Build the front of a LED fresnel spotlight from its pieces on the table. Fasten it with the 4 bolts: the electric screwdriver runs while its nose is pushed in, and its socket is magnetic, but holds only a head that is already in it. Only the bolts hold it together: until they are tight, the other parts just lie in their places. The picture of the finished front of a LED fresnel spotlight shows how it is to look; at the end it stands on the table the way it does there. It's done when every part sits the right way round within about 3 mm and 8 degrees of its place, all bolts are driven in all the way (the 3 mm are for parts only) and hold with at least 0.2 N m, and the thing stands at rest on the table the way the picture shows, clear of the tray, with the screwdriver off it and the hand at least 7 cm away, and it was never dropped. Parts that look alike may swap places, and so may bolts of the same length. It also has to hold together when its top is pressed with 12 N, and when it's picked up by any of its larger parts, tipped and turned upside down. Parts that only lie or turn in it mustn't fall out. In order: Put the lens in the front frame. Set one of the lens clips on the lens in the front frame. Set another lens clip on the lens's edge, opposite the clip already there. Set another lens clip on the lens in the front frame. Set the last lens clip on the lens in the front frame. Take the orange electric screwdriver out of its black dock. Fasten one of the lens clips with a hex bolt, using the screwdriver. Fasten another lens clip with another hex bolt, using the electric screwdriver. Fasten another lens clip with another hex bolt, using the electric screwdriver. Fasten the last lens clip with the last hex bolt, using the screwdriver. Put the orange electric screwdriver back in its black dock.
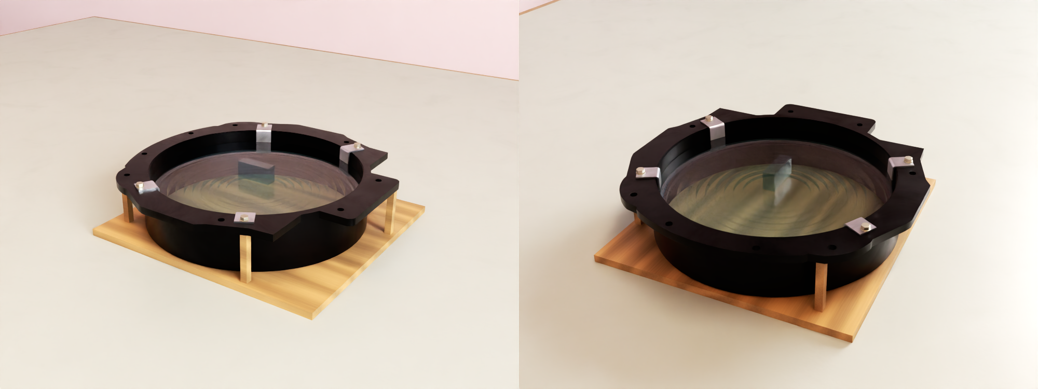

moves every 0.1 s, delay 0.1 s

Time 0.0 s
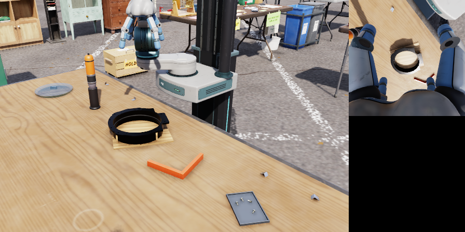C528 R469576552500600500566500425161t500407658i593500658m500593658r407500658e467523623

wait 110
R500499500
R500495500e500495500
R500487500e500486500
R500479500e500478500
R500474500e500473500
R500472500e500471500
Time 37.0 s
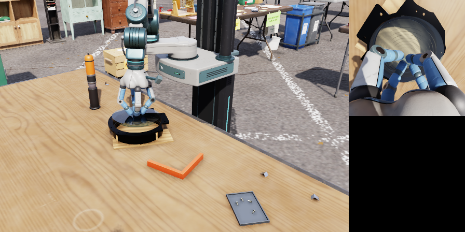C528 R465630507497600491403494475024t500478655i509500657m500521656r488500657e468518568

R500499501t501521489i460501465m503459468r542501463
Rt501521489i460501465m504459467r542501462
Rt501521489i460501465m504459467r542501462
Rt501521489i460501465m504459468r542501463
Rt501521489i460501465m504459468r542501463
R501499500t501521489i460501465m504459467r542501462
R501501500t501521489i460501465m504459467r542501462
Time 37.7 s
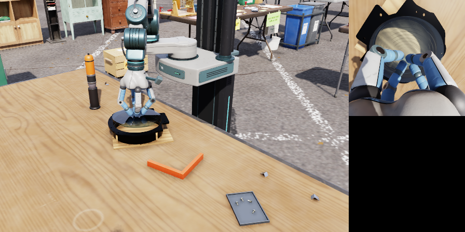C528 R465630507497600491403495475024t500478655i509500657m500521656r488500657e468518568

R500502500t501521489i460501465m504459467r542501462
R500502500t501521489i460501465m504459467r542501462
R500502500t501521489i460501465m504459467r542501462
R500502500t501521489i460501465m504459467r542501462
R501502501t501521489i460501465m504459467r542501462
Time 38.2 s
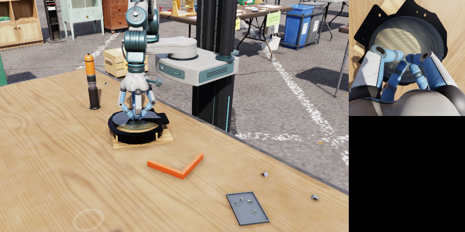C528 R465632507497600491403495475024t500478655i509500657m500520656r488500657e468519567

R501501502t501521489i460501465m504459467r542501462
R501501502t501521489i460501465m504459467r542501462
R500501501t501521489i460501464m504459467r542501462
R500501502t501521489i460501464m504459467r542501462
R501501502t501521489i460501464m504459467r542501462
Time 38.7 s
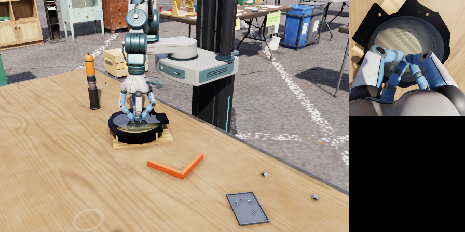C528 R465634507497600491403495475024t500478655i509500656m500521656r488500657e468520566

R501501502t501521489i460501465m504459467r542501462
R501501501501500500500t501521489i460501464m504459467r542501462
R500500501502500500500t501521489i460501464m504459467r542501462
R500500501503500499500t501521489i460501464m504459467r542501462
R500500500504500498500t501521489i460501464m504459467r542501462
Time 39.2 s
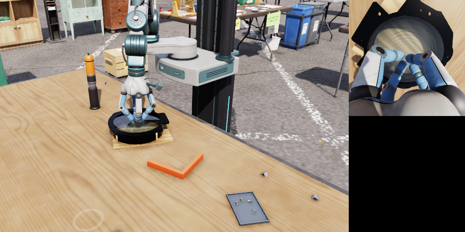C528 R465636507497600492403495475024t500478655i509500657m500521656r488500657e468521565

R500501500505500498500t501521489i460501464m504459467r542501462
R501501500504500499500t501521489i460501464m504459467r542501462
R501501500503500499500t501521489i460501464m504459467r542501462
R501501500502500499500t501521489i460501464m504459467r542501462
R501502500t501521489i460501464m504459467r542501462
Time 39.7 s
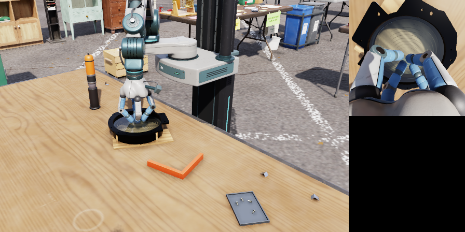C528 R465637507500600500403500475024t500478655i509500657m500521656r488500657e467523561

R500501500t501521489i460502464m504459467r542501462
R500501500t501521489i460501464m504459467r542501462
Rt501521489i460502464m504459467r542501462
R500501500t501521489i461502465m504459467r542501462
Rt501521489i461502465m504459467r542501462
Rt501521489i461502465m504459467r542501462
Rt501521489i461502465m504459467r542501462
Rt501521489i461502465m504459467r542501462
Rt501521489i461502465m504459467r542501462
R500503500t501516492i469501476m503467477r534501474
Rt500506498i488501493m501488494r513501493
Rt500499500i501500500m500501500r499500500
Rt500497500i503500500m500503500r497500500
